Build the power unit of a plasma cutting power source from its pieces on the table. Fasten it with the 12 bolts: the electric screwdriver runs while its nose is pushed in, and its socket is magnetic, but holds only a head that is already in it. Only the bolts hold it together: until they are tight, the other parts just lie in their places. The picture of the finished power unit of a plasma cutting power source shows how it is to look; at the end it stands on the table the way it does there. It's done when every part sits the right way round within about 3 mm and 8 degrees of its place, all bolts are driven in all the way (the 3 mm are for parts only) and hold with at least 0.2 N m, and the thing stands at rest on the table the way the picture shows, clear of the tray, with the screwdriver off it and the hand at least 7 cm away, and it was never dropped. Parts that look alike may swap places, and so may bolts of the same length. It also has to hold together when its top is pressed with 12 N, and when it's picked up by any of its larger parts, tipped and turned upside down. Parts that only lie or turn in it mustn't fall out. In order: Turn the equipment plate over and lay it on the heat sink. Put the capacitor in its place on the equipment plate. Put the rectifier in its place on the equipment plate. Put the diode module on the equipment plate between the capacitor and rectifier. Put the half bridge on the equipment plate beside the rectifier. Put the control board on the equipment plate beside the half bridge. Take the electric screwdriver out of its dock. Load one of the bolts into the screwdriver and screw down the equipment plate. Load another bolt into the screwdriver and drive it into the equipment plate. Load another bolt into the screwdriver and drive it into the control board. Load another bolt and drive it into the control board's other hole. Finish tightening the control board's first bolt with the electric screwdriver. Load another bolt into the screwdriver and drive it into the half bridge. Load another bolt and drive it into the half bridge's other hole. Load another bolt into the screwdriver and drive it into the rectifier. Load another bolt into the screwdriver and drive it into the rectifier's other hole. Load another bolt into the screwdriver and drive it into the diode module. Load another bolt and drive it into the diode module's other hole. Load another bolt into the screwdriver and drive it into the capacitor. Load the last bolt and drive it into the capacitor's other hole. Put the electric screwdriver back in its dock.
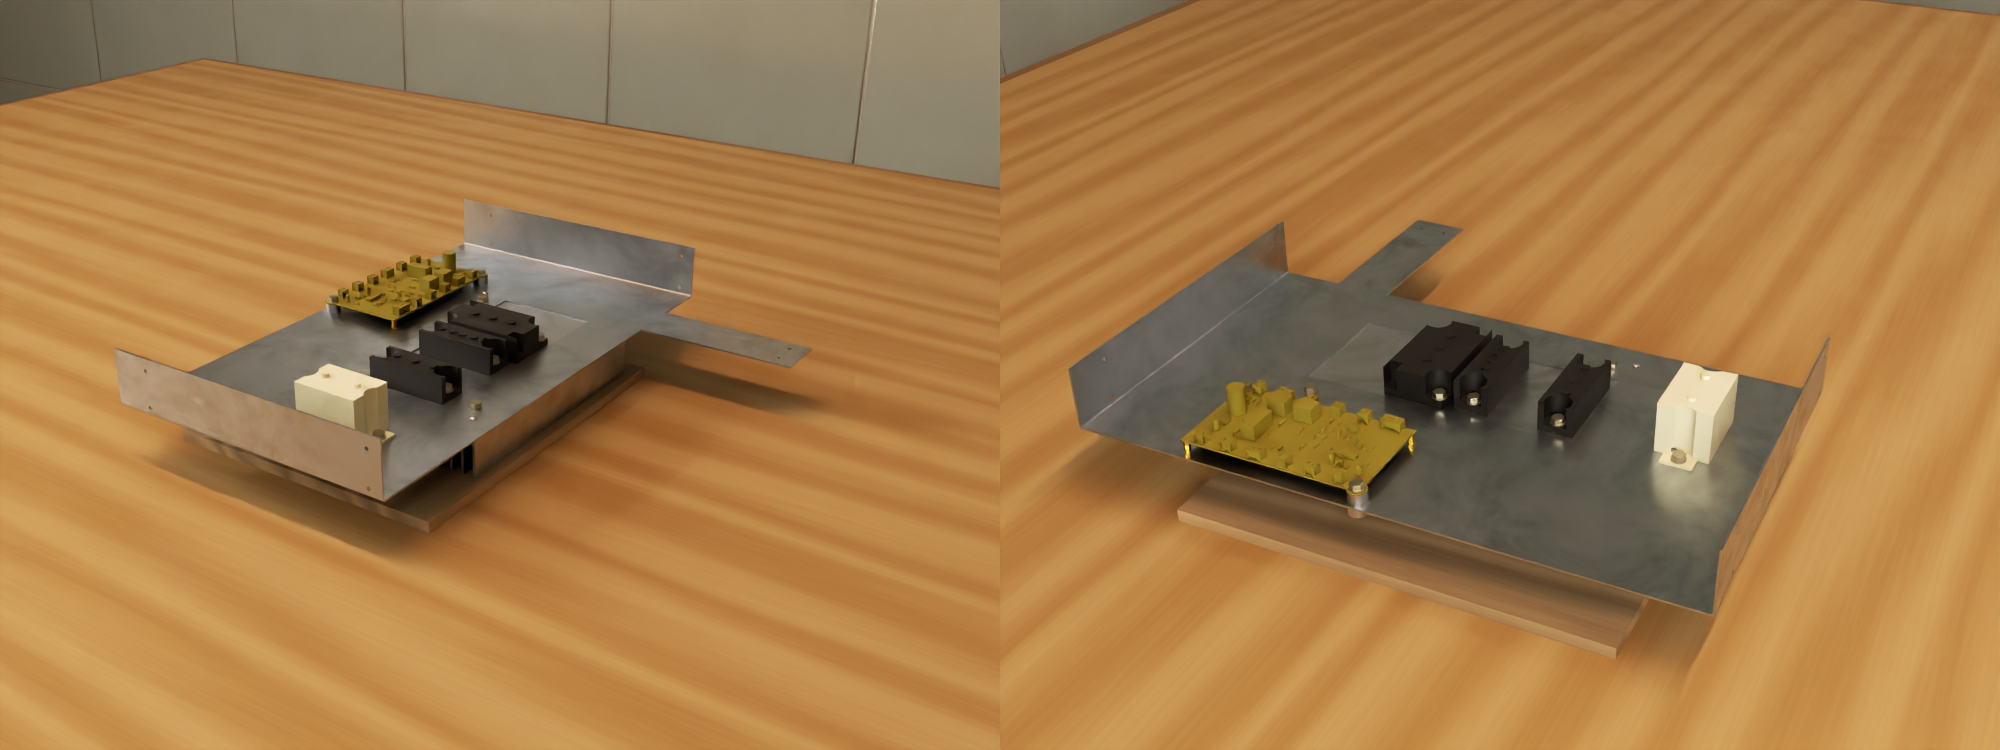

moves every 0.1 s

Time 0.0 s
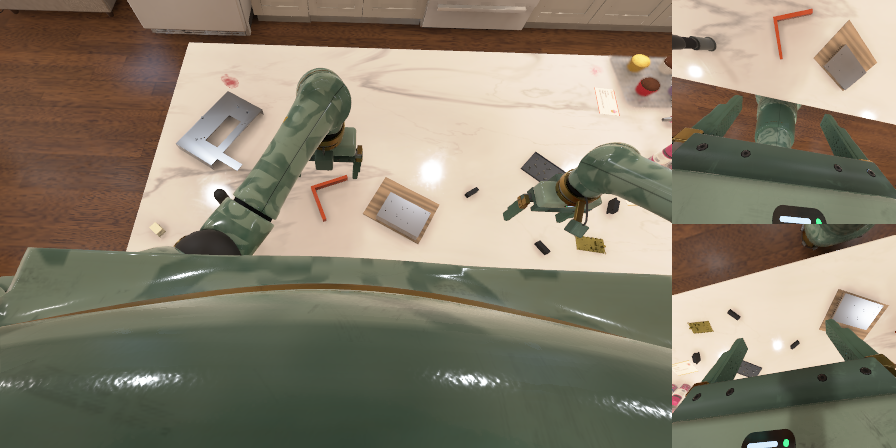C569 R615665314501600505400501506110e623571256 L492645335500600496600500495110e456601273 E503569

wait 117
E500499
E497487
E492468
E489455
E491460
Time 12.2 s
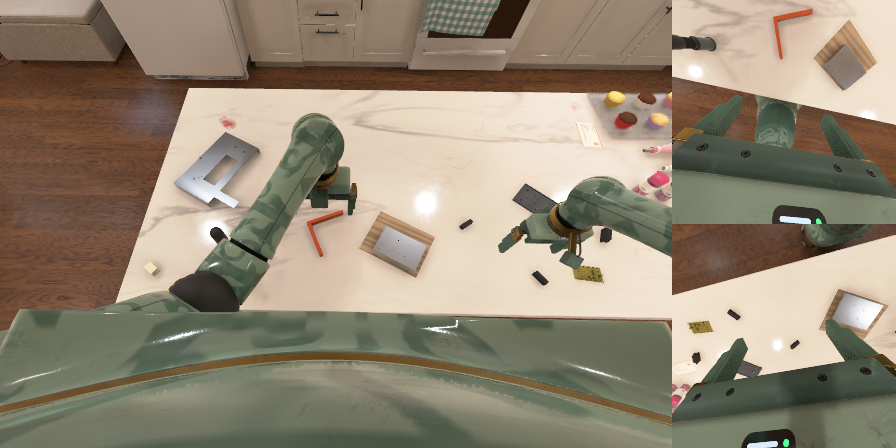C562 R612667315501600506400501503110e622573258 L489647332500600496600500499110e455603270 E501561

hold
hold
hold
hold
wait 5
R496499501500499500500 L496500500
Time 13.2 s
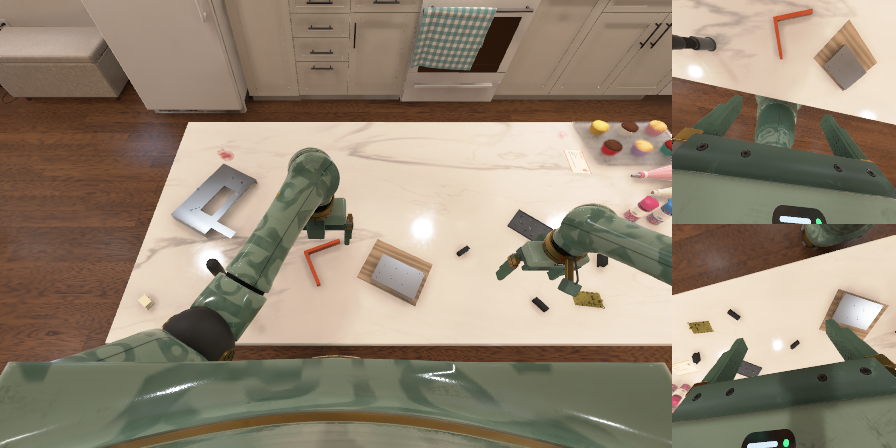C558 R611668316501600506400501502110e622574259 L487648331500600496600500500110e455604268 E500558

R491498503500497500500 L490500500500501500500
R480497509500494500500 L479500499500502500500
R468496515500490500500 L467500498500503500500
R462498518500487500500 L457501499500504500500
R460502519500487500500 L451503500500505500500
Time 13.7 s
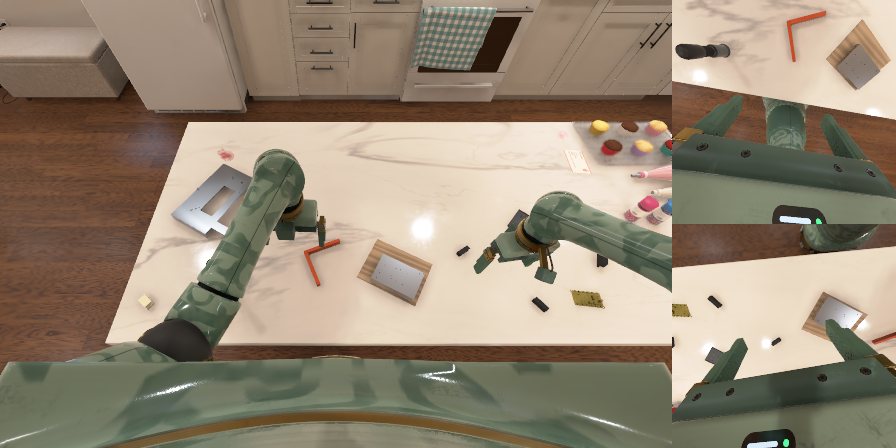C558 R597668323500600506401501485110e617577264 L471648331500600497600500494110e447607265 E500558

R468504516500490500500 L450505500500505500500
R479503511500493500500 L450506497500504500500e465503493
R490502505500496500500 L452508497500504500500
L452512498500505501500
L452515499500505501500
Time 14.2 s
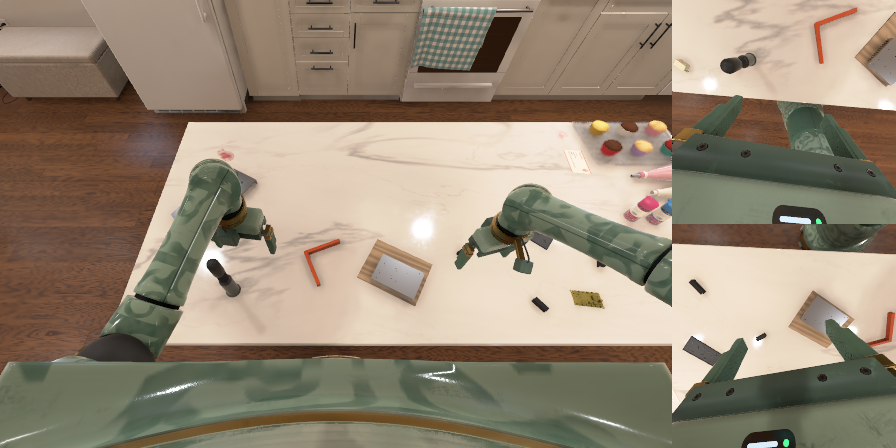C558 R589669328500600505403501476110e611581270 L444654331499600497599500485110e428608261 E500558

L451518500500505500500
L451520499500504500500
L450521499500504500500
L453520499500504500500
L459518499500504500500
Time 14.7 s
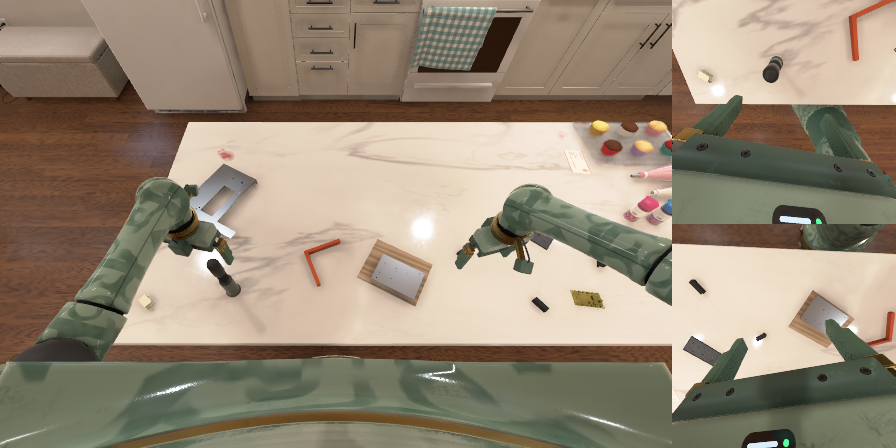C558 R589669328499600505403501476110e611581270 L418665331499600496597500477110e412605259 E500558

R500500500 L468515499500503500500
L479510500501502500500
L489505500
L496502499
hold
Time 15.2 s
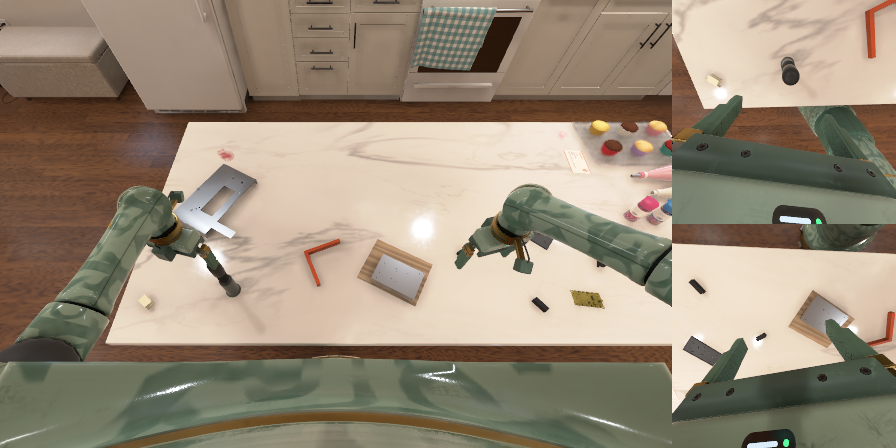C558 R589669328499600505403501476110e611581270 L410669331499600497597500474110e408603259 E500558

hold
hold
hold
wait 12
R500499500e504502499 L500499500e499506500
hold
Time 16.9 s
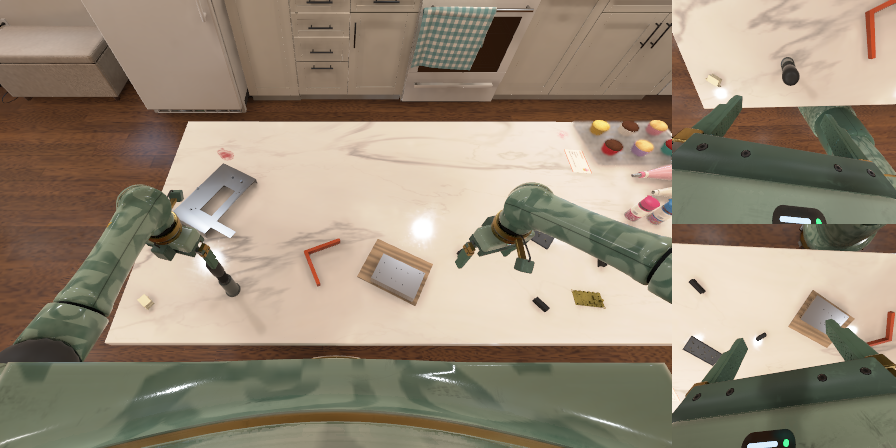C558 R589668328499600505403501476110e611580270 L410668331499600497597500474110e408603259 E500558

Re505504499 Le498508499
hold
Re505506499 Le498510499
Le498512499
L500500499e498513499
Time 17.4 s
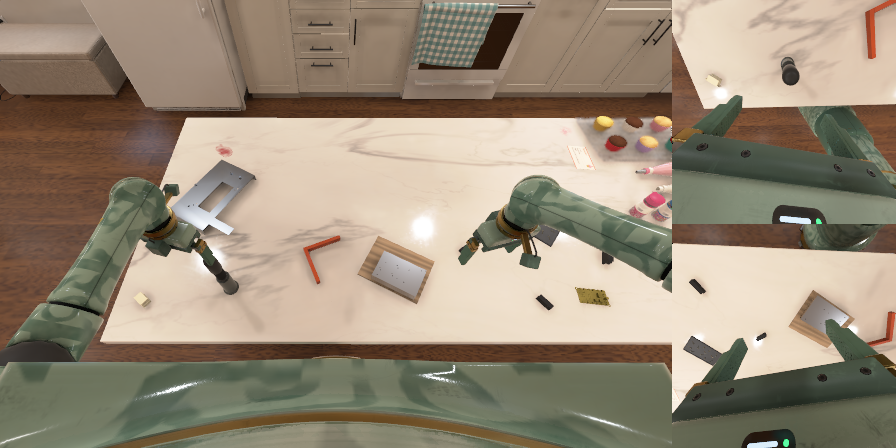C558 R589662328500600506403501476110e614577269 L410662331499600497597500474110e406602258 E500558

Re506506499 Le498512500
Re506507499 Le498513500
R500499499e506508499 Le497514501
R500499499500500500500e506508499 Le497514501
R500499500e506509499 L500499500e498515501
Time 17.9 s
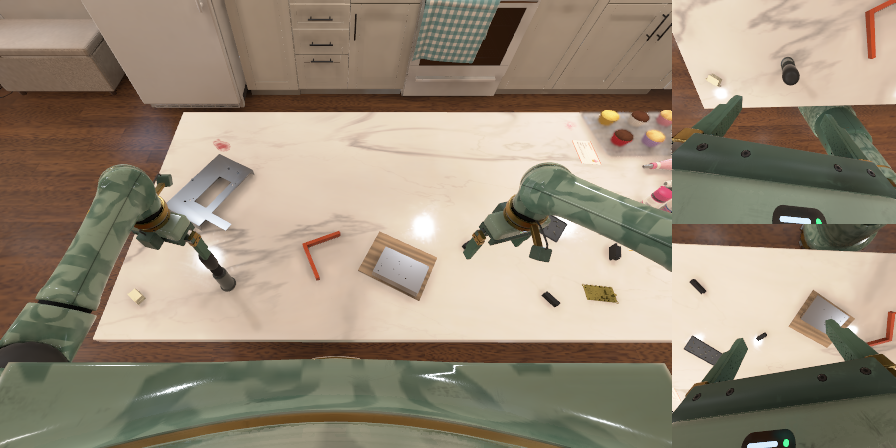C558 R589654327500600506403501476110e617573268 L410654331499600497597500474110e405602258 E500558

Re506510499 Le498516502
Re506510499 Le497517502
Re506510500 Le497517503
Re506511500 Le496518504
Re506511500 Le496518504
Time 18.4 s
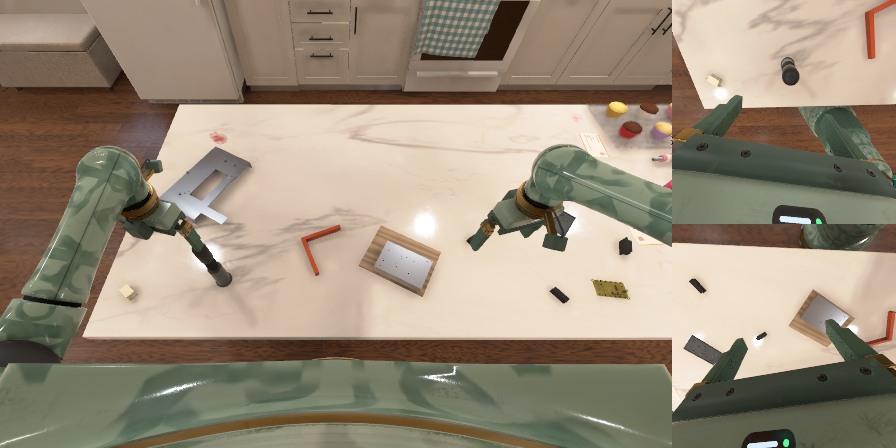C558 R589643327500600506403501476110e621568267 L410643331499600497597500474110e403600258 E500558

Re506512500 Le495518505
Re506512500 Le494517505
Re506513500 Le493517506
Re505513500 L500499500e491515507
Re505513500 Le488513507
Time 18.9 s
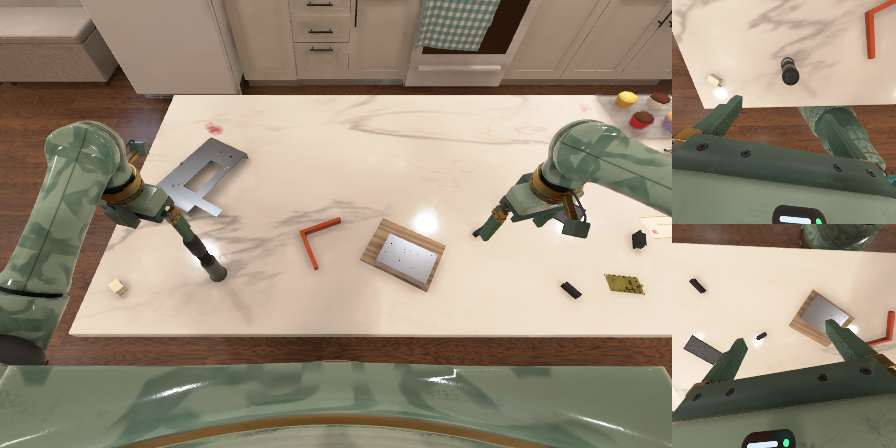C558 R589631326500600506403501476110e624563266 L410631330499600497597500475110e400597260 E500558

Re505513501 Le485511508
Re505513501 Le483509508
Re505514501 Le481508509
Re505514501 Le480506509
Re505514502 Le480505509
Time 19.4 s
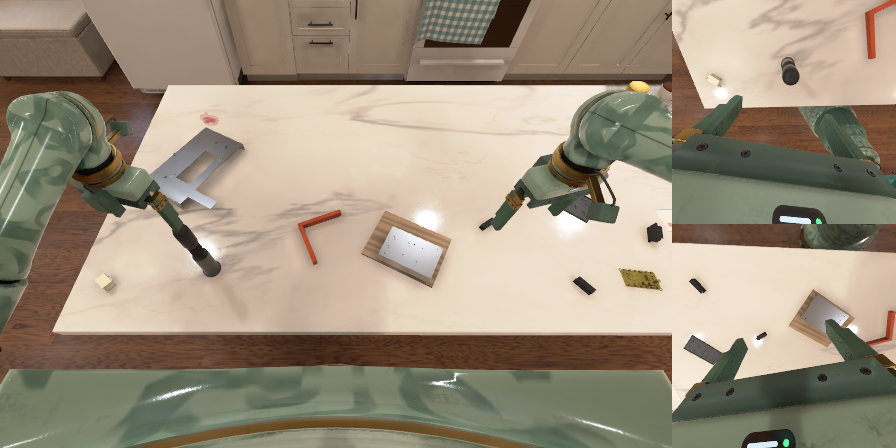C558 R589618325500600506403501476110e626557265 L410618328499600497597500475110e391589262 E500558

Re504514502 Le481504509
Re504514502 Le482503510
Re504513502 Le483503509
Re504513503 Le484503509
Re504514503 Le485503509
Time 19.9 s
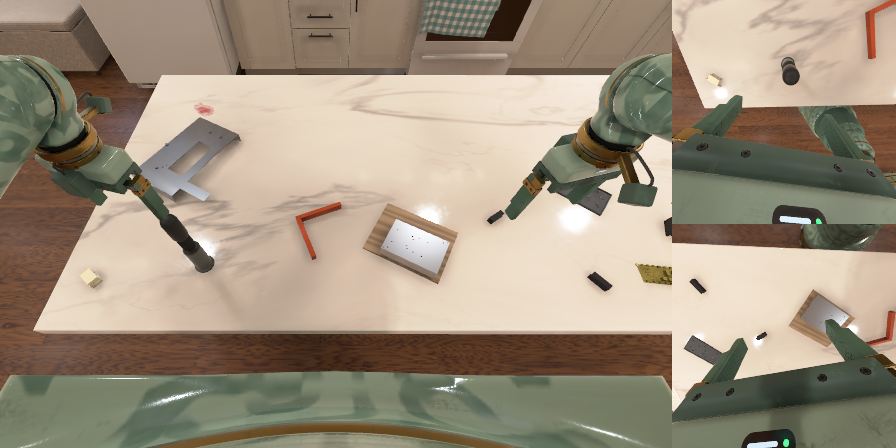C558 R589606322500600506403501476110e628552263 L410606326499600497597500475110e382578264 E500558

Re503514503 Le487502509
Re503513503 Le488502508
Re503512503 Le490502507
Re502512503 Le491502507
R500500499e502511503
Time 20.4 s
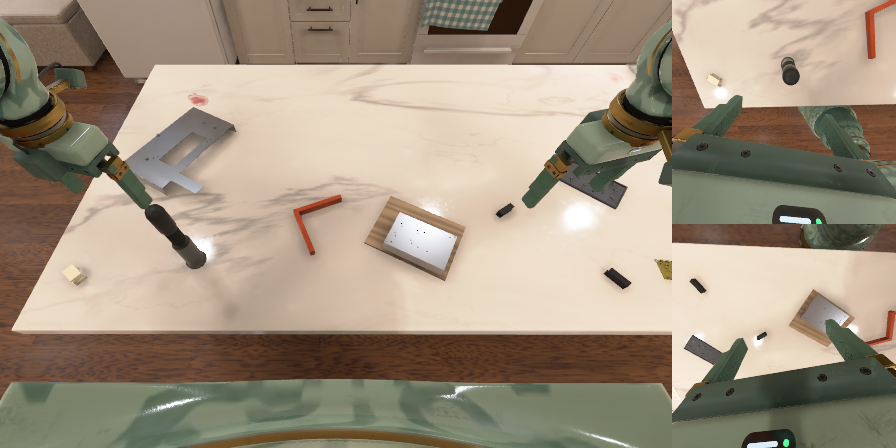C558 R589594319500600506403501476110e630547262 L410594323499600497597500475110e376567266 E500558

R500501499e502511503
Re501511503
Re501510503
Re501509503 L500500500
L500501499
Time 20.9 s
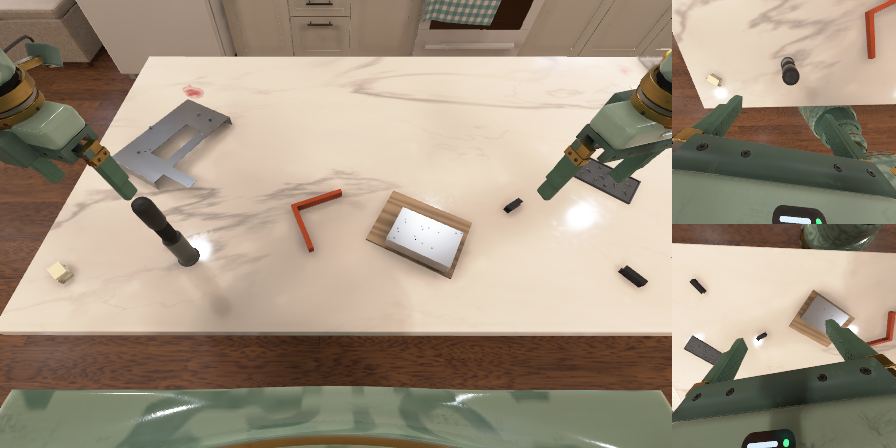C558 R589585317500600506403501476110e630544261 L410585321499600497597500475110e372560266 E500558

Re501508503 Le496502504
hold
Re501509503 Le497503505
R500500500
Re501507503 L500501500
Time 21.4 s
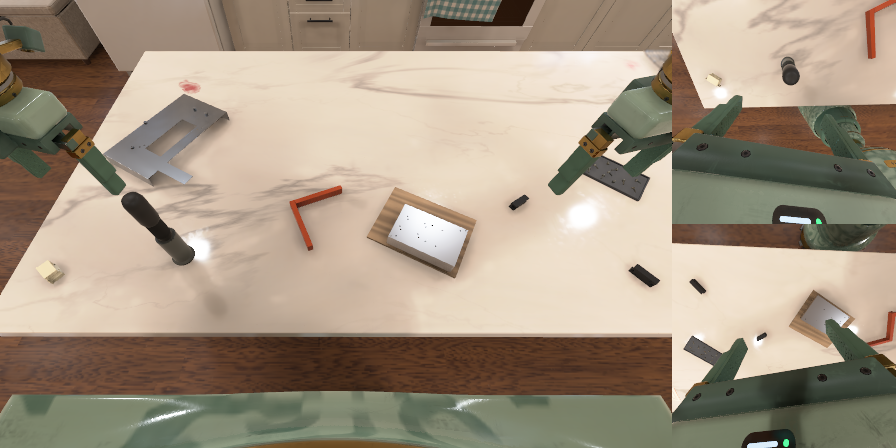C558 R589580315500600506403501476110e631542260 L410579319500600497597500475110e371555265 E500558

L500500500
hold
hold
hold
Re500504501
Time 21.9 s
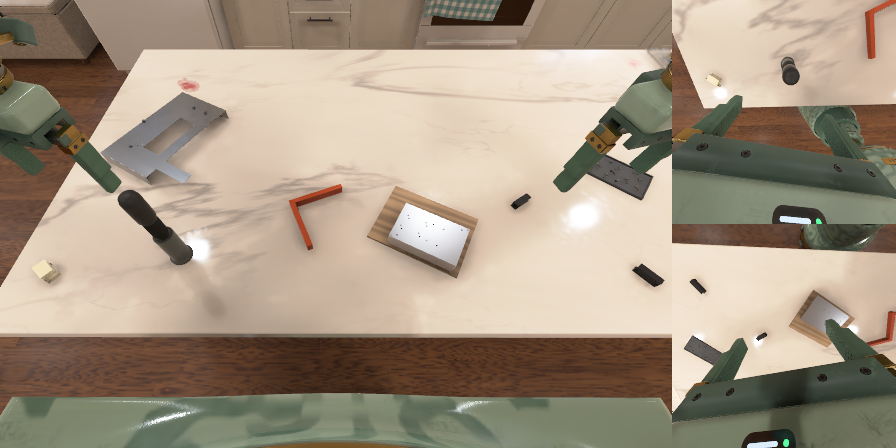C558 R589578314500600506403501476110e631541260 L410578318500600497597500475110e370554266 E500558

hold
hold
hold
hold
hold
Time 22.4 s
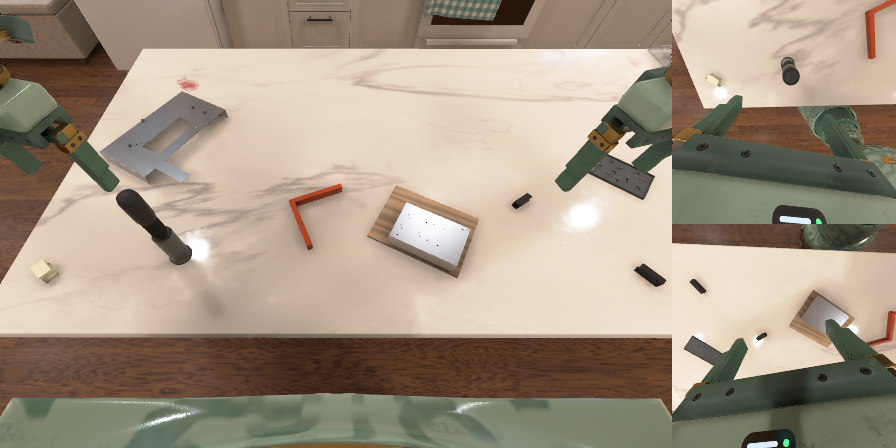C558 R589577314500600506403501476110e631541260 L410577318500600497597500475110e370553266 E500558

hold
hold
hold
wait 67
B501501500
B504504500
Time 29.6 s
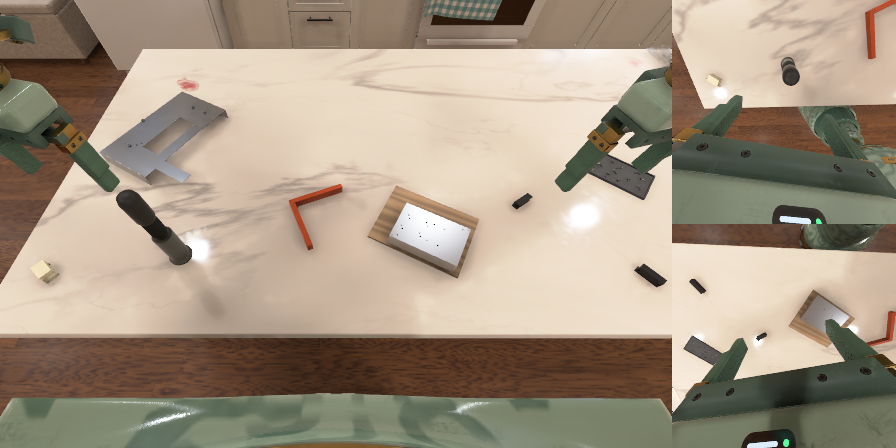C558 R589577314500600506403501476110e631541260 L410577318499600497597500475110e370553266 E500558

B509509500
R499500501 B513513500
B516516500
B520519500
B523523500
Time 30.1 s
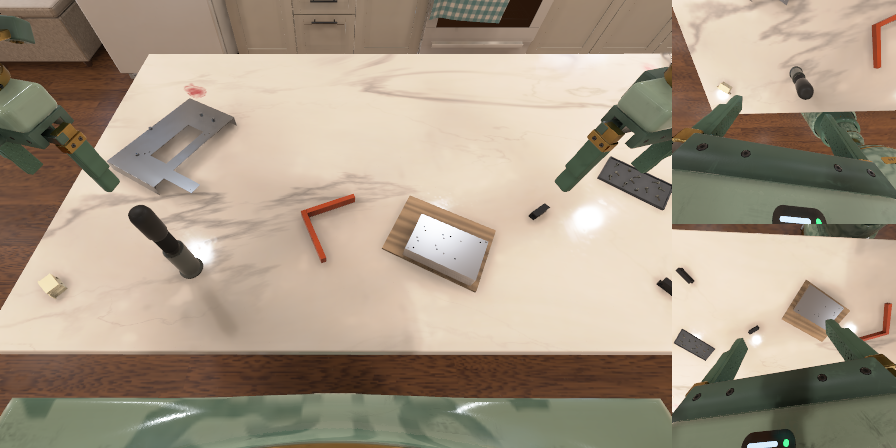C558 R589577314500600506403501476110e632541259 L410577318499600497597500475110e371553265 E500558

B525525500
B527526500
B528527500
B528528500
B527527499
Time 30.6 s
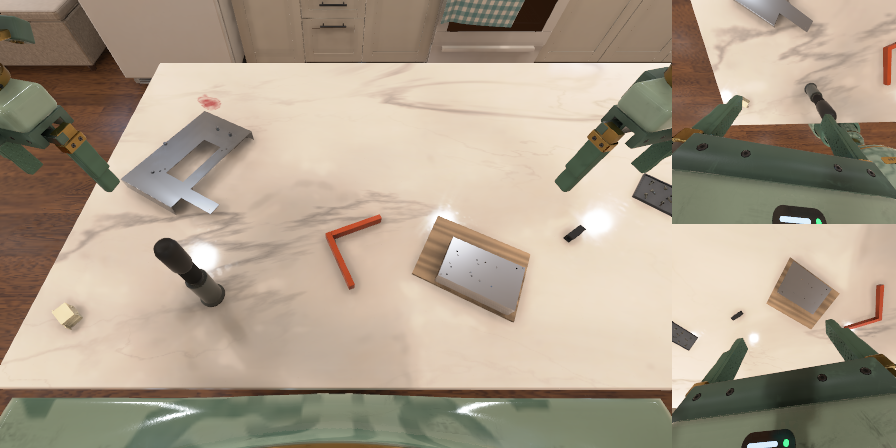C558 R589577314500600506403501476110e632541258 L410577318499600497597500475110e371553264 E500558

B526526499
B524524500
B522521500
B519518500
B515515500
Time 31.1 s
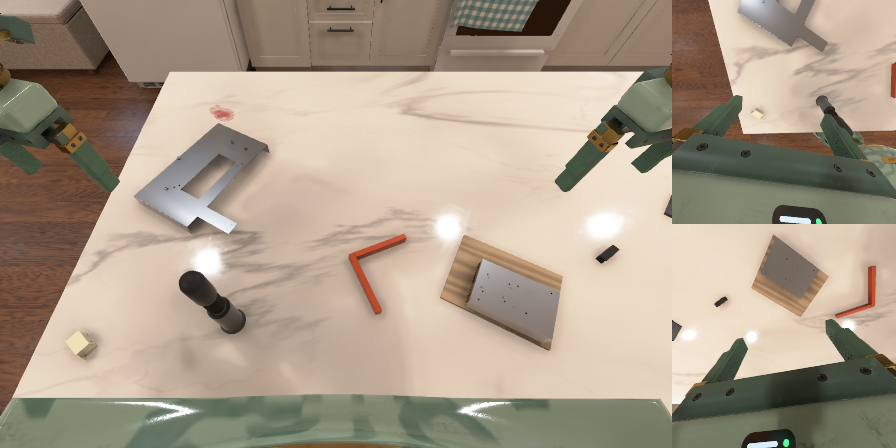C558 R589577314500600506403501476110e632541259 L410577318500600496597499475110e371553264 E500558

B511511500
B507507500
hold
hold
hold
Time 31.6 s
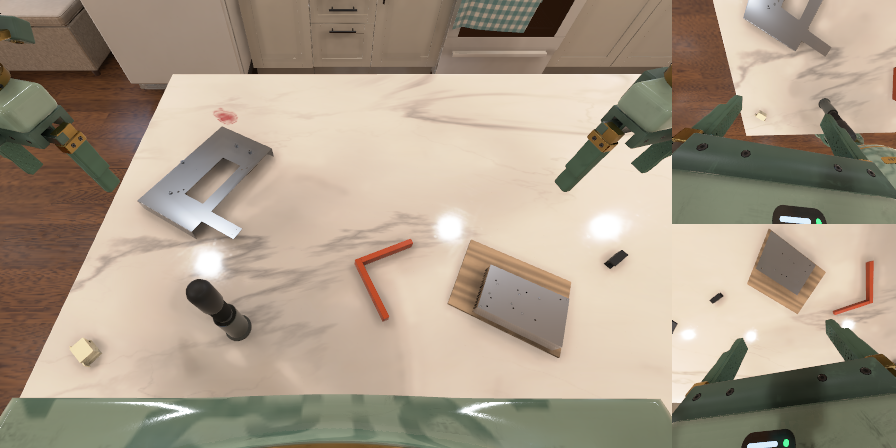C558 R589577314500600506403501476110e631541260 L410577318500600497597500475110e370553266 E500558

hold
hold
hold
hold
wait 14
L501501502500500500497
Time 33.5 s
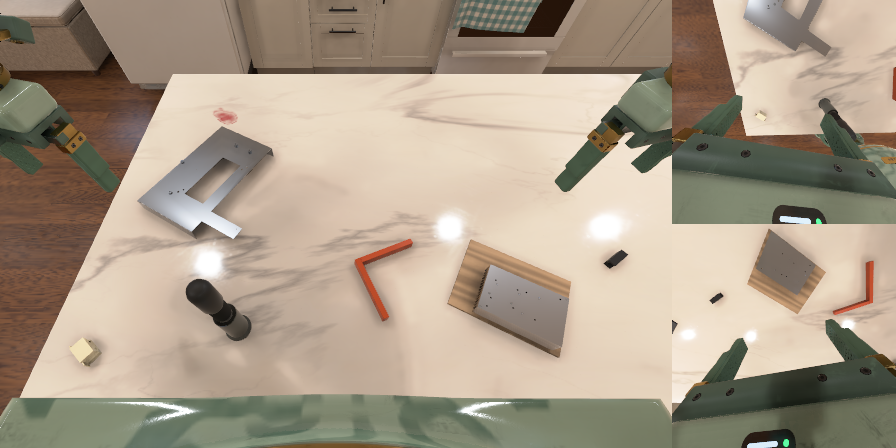C558 R589577314500600506403501476110e631541260 L410577318500600497597500475110e370553266 E500558

L503504505500501500500
L506510512500502500487e506505509
L510516520500503500500
L513521526500504500474e515511519
L515527530500505500500e517510520
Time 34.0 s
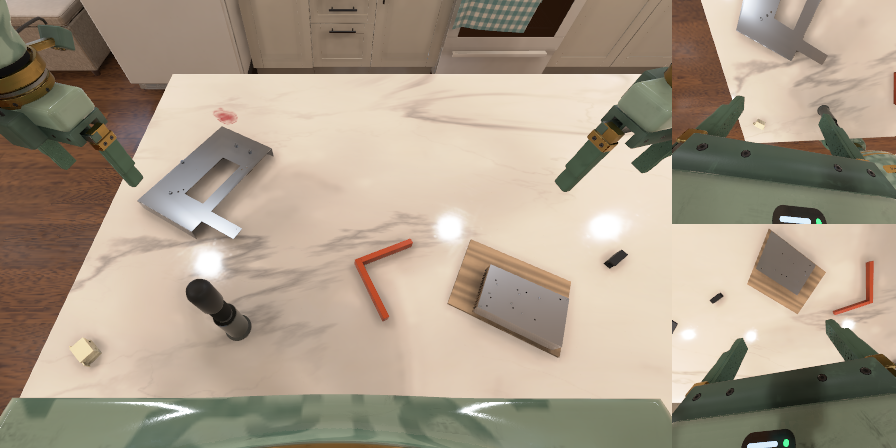C558 R589577314500600506403501476110e631541260 L414584326499600496596499470089e375557272 E500558

L517529532501506500483
L518530531501506500500
L518532531501505500488
L518535533501505500500
L517537533502505500493
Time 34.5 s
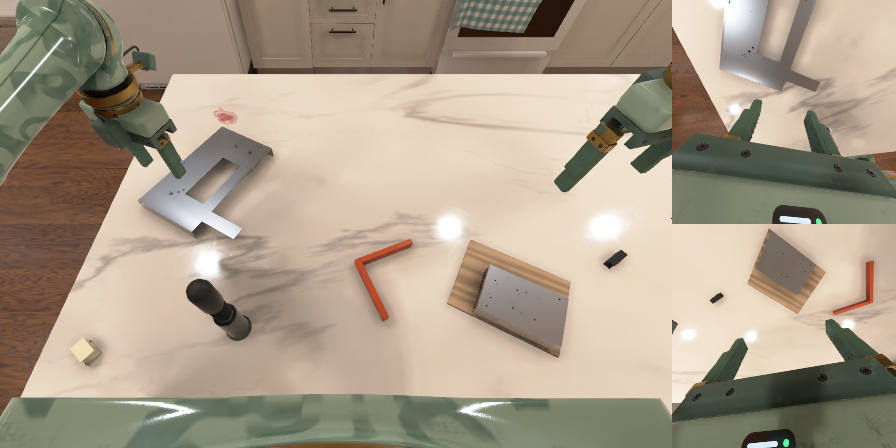C558 R589578314500600506403501476110e631541260 L424602344499600495592499461060e391569283 E500558

L517538531502505500500
L517539530501505500500
L517540531501506500500
L516539528501505501500
L513537525502504501500
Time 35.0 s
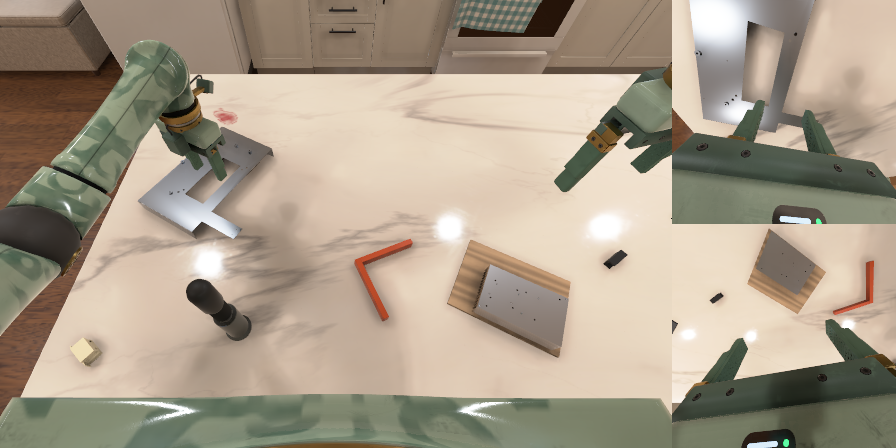C558 R589578314500600506403501476110e631541260 L433623361499600495588499452053e413579291 E500558

L508531518502503500503
L504526511
L502519505
L501512501502500500496
L501506500
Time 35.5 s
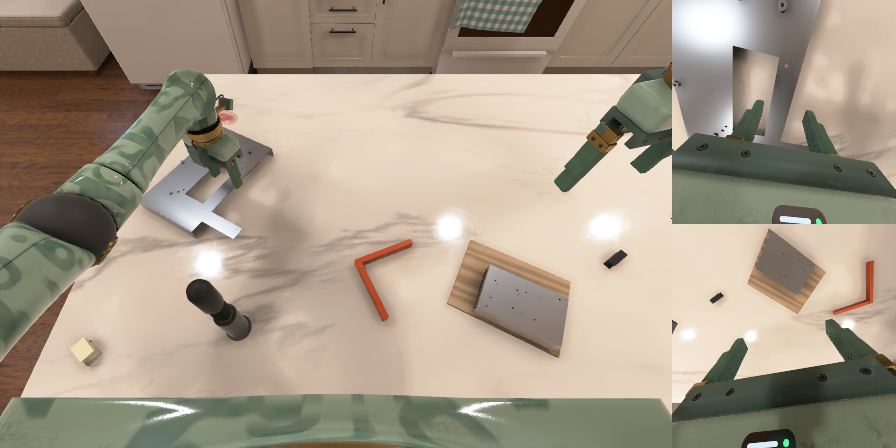C558 R589578314500600506403501476110e631541260 L436636366498600496586500449052e421578294 E500558

hold
hold
hold
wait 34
L500500500
L499502500
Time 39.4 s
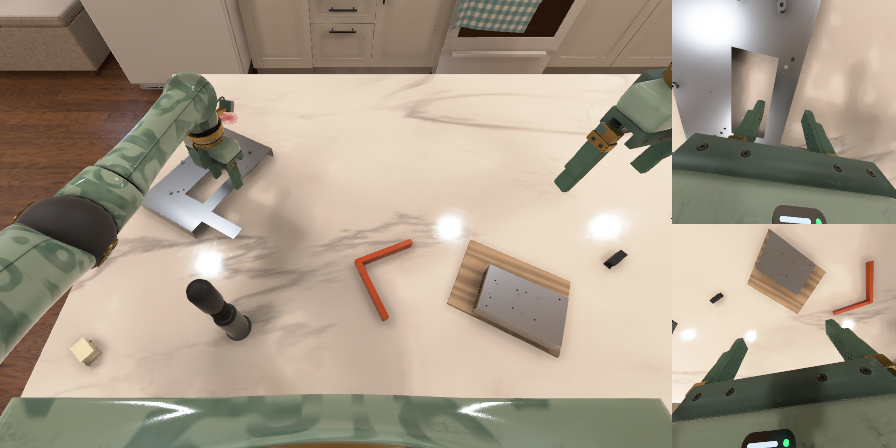C558 R589578314500600506403501476110e631541260 L436637367498600497586500449052e421579294 E500558

L499504501499500501500
L498507501
L498510502
L498512502
L499511501
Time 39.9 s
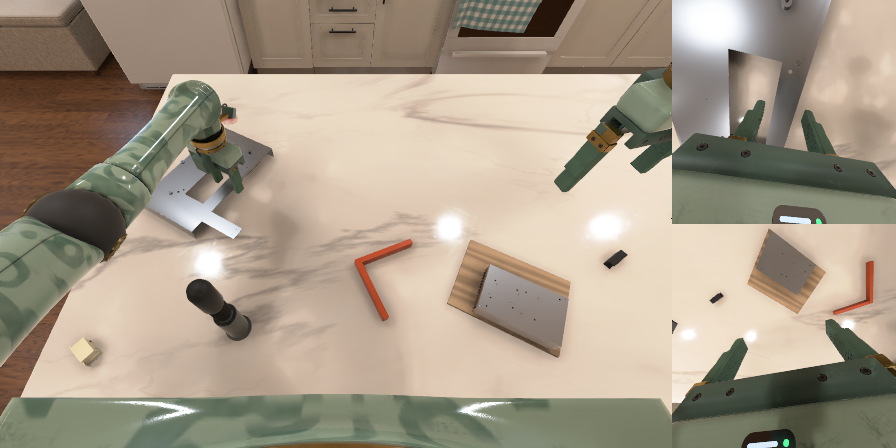C558 R589578314500600506403501476110e631541260 L435642368498600496586500449052e424577296 E500558

L500509500
L500507500
L500505499
L500502499
hold
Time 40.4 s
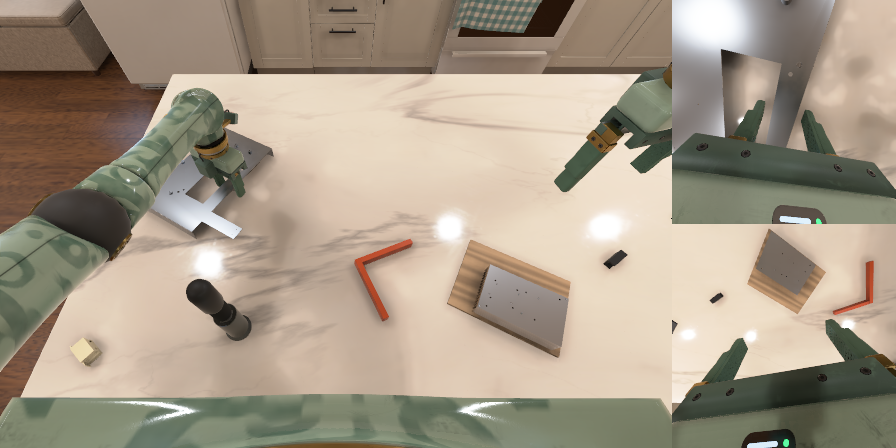C558 R589578314500600506403501476110e631541260 L435645367497600496586500449052e425578296 E500558

hold
L500500500500499501460
L500500500500499501460
L500499500500500500468
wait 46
L500495499
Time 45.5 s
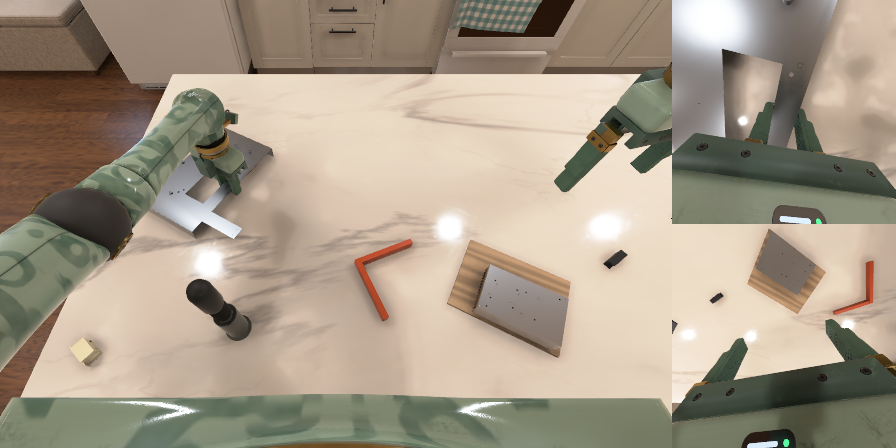C558 R589578314500600506403501476110e631541260 L435645368497600496586501450030e426577296 E500558

L500490499
L499482499
L501473498501500499500
L507467495501500496500
L513464492500500492500
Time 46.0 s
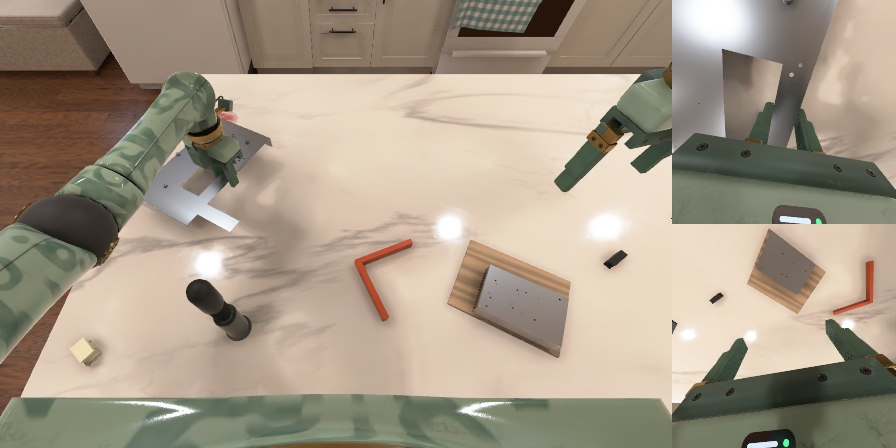C558 R589578314500600506403501476110e631541260 L436635366501600497587498450030e421579294 E500558

L520464486500501488500
L525462482500501484500
R498499498500501501500 L528462479500501481500e482506489
R493500498500503504489 L528462478500500481500
R484501496499508509500 L528464478500500481500
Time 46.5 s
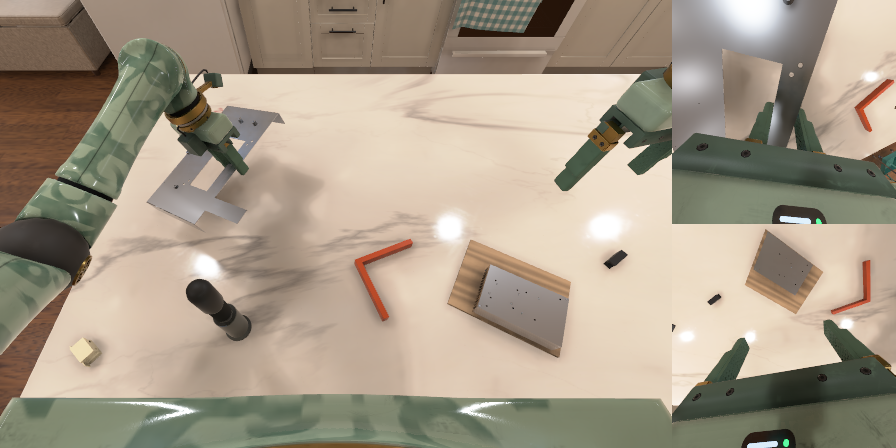C558 R588578314497600506402499478099e631541260 L449616357531595496582472450030e412582288 E500558

R475503492498513515486 L529463478500501480500
R466504489497517521500 L529464480500501480500
R458504487495520525485 L529464480500501480500
R456504486493520526500 L529465480500501480500
R457504487491520526486 L529467480500500480500e503513490
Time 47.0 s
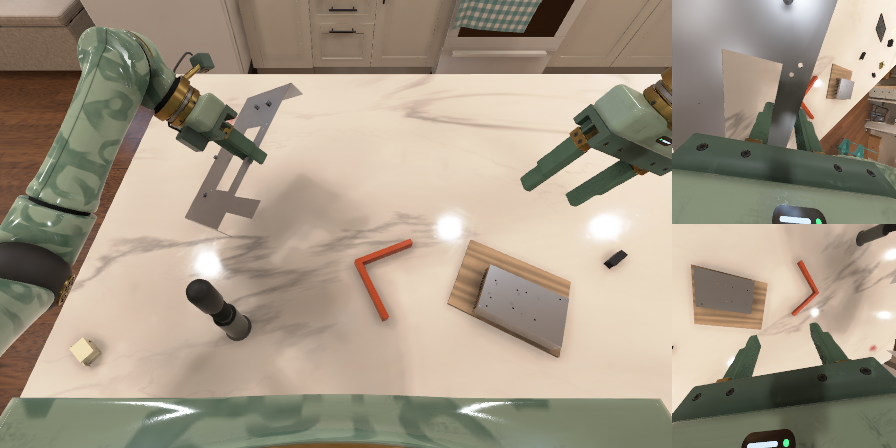C558 R569581308462592505408461510070e633543254 L464599346563577496566443450030e407586282 E500558

R458506487489519527500 L529468480500500480500
R458507487487518527485 L529468480500500480500
R459507488486517527500 L528469480500500480500
R458509489484515527491 L527470480500501480500e517518487
R459510489483513526500 L526472480500501481500
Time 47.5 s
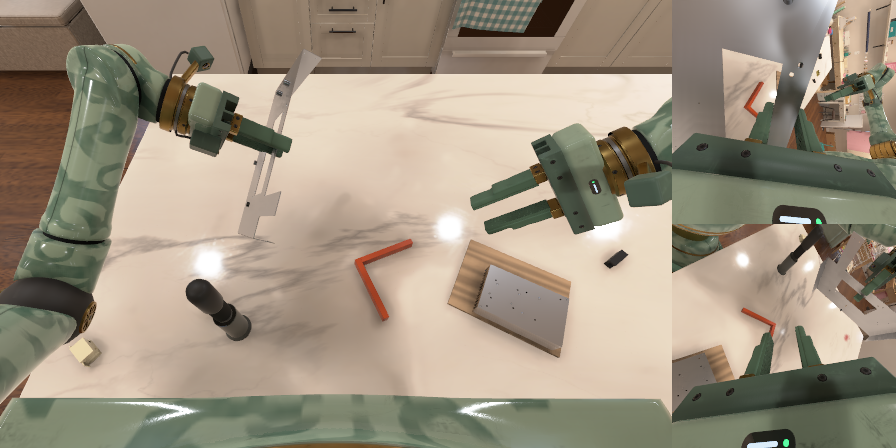C558 R546585301424565503445432549032e634548249 L480583335587548496540423451030e413595276 E500558

R458511488481512527500 L527472480500500480500
R460512488480510527500 L527472478500500480500
R462514488480508526500 L525473478501500481500
R462516489481506524500e481551498 L522476480500500482500e529517482
R463515490483504522503e475558492 L519480484500500484500
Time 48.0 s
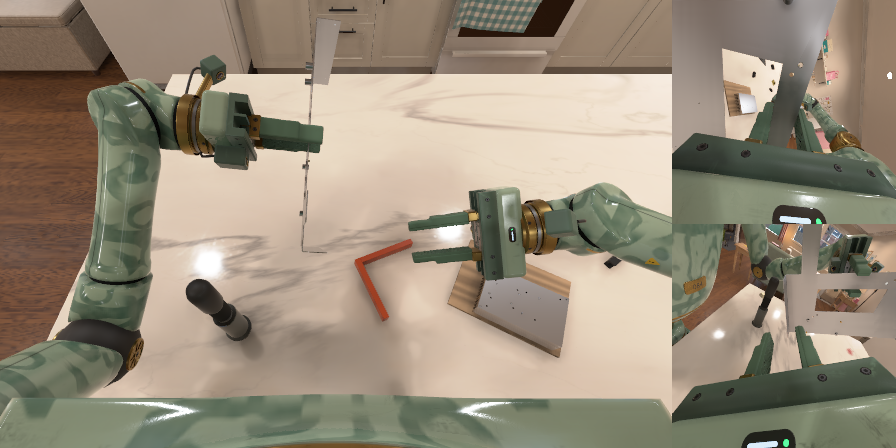C558 R524592295403523502488440579032e628567250 L494570324599514496510413451030e426605266 E500558

R468511492487503516500e474550490 L513486488500501489500
R473507495492502510495 L507492492501501493500
R477503498496501504500e481525498 L503496496
R480500499499500501500 L501498499500500499500
R487499499
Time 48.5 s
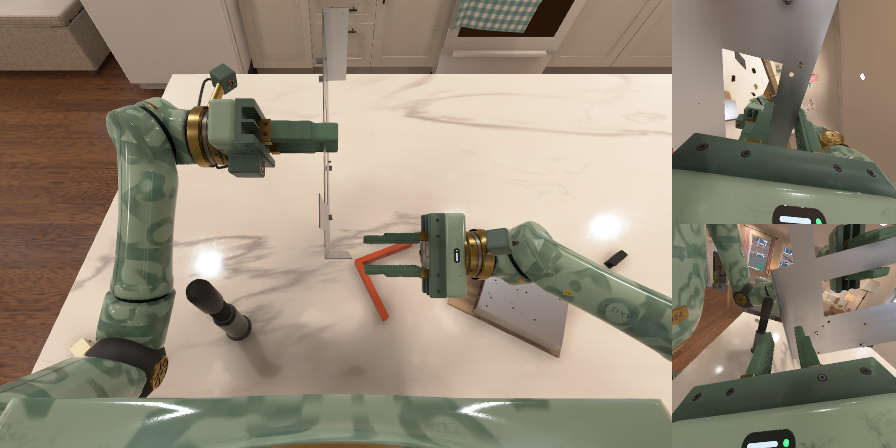C558 R509596294400506503499451587030e616586248 L498567320600502495500413451030e432607262 E500558

R492499499
hold
hold
hold
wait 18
R499500500
